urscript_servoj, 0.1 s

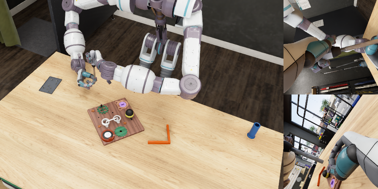R joints 15 67 -42 110 26 32 114, 484 -213 884, 4 100 7, 100 -3 -9, 0, tips 24 50 133, 28 66 136, 9 55 84. L joints 81 23 -80 107 -45 39 36, 481 -289 1052, 17 -94 -29, 96 22 -16, 0, tips 82 -119 97, 31 -41 81, 7 -45 72. Torso joints 503. Base. Camera 1550 543 2149, -64 -26 -72, -42 90 5
servoj([0.2579, 1.1756, -0.7261, 1.9154, 0.4498, 0.5652, 1.9972]) # right
rq_move(255) # right
set_thumb([0.024, 0.050, 0.133]) # right
set_index([0.028, 0.066, 0.136]) # right
set_middle([0.009, 0.055, 0.084]) # right
servoj([1.4084, 0.4060, -1.3989, 1.8594, -0.7932, 0.6870, 0.6224]) # left
rq_move(255) # left
set_thumb([0.082, -0.119, 0.097]) # left
set_index([0.031, -0.041, 0.081]) # left
set_middle([0.007, -0.045, 0.072]) # left
set_torso([0.503])
set_base([0.000, 0.000, 0.0000])

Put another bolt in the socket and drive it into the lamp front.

servoj([0.2593, 1.1748, -0.7269, 1.9152, 0.4491, 0.5635, 1.9979]) # right
set_thumb([0.025, 0.051, 0.132]) # right
set_index([0.028, 0.064, 0.134]) # right
set_middle([0.009, 0.055, 0.085]) # right
servoj([1.4075, 0.4090, -1.3923, 1.8458, -0.7865, 0.7047, 0.6157]) # left
set_thumb([0.084, -0.118, 0.098]) # left
set_index([0.031, -0.044, 0.078]) # left
set_middle([0.008, -0.049, 0.069]) # left
set_base([0.000, 0.000, 0.0001])
